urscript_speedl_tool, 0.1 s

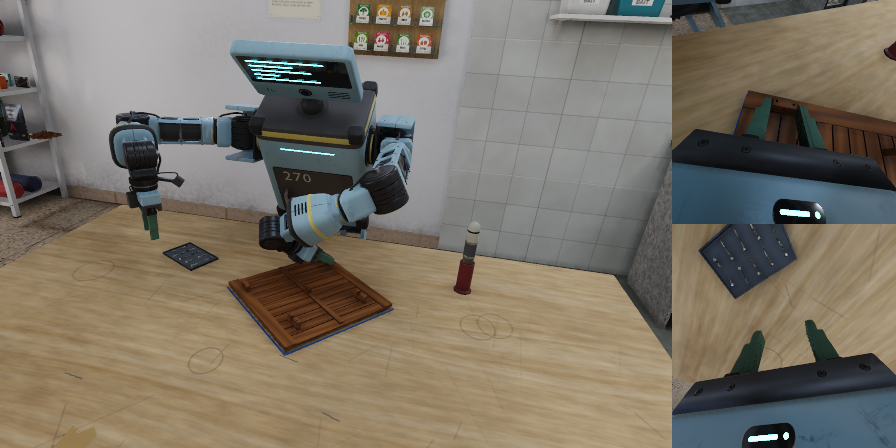R -477 516 1056, 0 100 1, 57 1 -82, 58. L -4 603 1103, 67 57 48, 58 0 -81, 35. Base. Camera 646, 2 41 91, 100 -4 0

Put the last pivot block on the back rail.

speedl(in_tool([0.000, 0.000, 0.000, 0.00, 0.00, 0.00]), a=5) # right
rq_move(121) # right
speedl(in_tool([-0.018, -0.001, 0.006, 0.00, 0.00, 0.00]), a=5) # left
rq_move(193) # left
set_base([0.000, 0.000, 0.00])
